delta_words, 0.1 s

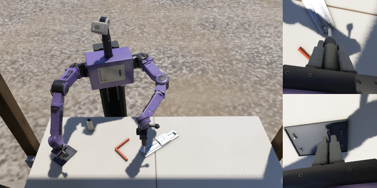R -575 1446 869, -7 100 5, -51 0 -86, 8. L -3 1309 904, 1 100 -1, -3 -1 -100, 29. Base. Camera 1486, -1 70 72, 100 2 0

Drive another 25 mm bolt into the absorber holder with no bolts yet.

R down 1 near 1 tipaway 0 open 1 L down 5 tipaway 0 close 29
